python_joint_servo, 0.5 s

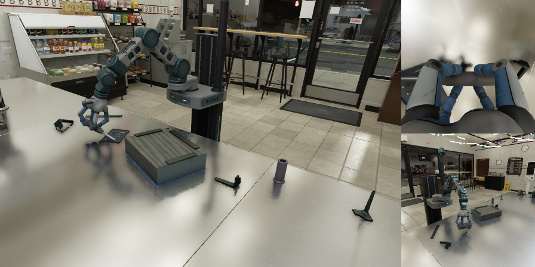R joints -22 25 44 91 15 28 104, 713 -44 821, 26 -25 -93, -45 -89 11, 42, tips 0 -31 155, 31 0 155, 0 30 155, -31 0 155. Torso joints 566. Base. Camera 1299 1162 1358, -70 -58 -41, -65 76 5
arm.servo_j([-0.389, 0.442, 0.769, 1.591, 0.266, 0.483, 1.809])
arm.gripper.move(0.042)
arm.move_thumb(0.000, -0.031, 0.155)
arm.move_index(0.031, 0.000, 0.155)
arm.move_middle(0.000, 0.030, 0.155)
arm.move_ring(-0.031, 0.000, 0.155)
torso.move(0.566)
base.move(0.000, 0.000, 0.000)

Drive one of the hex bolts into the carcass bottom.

arm.servo_j([-0.440, 0.468, 0.744, 1.644, 0.328, 0.492, 1.958])
arm.gripper.move(0.027)
arm.move_thumb(0.000, -0.012, 0.147)
arm.move_index(-0.002, -0.001, 0.137)
arm.move_middle(0.003, -0.002, 0.137)
arm.move_ring(0.000, -0.001, 0.138)
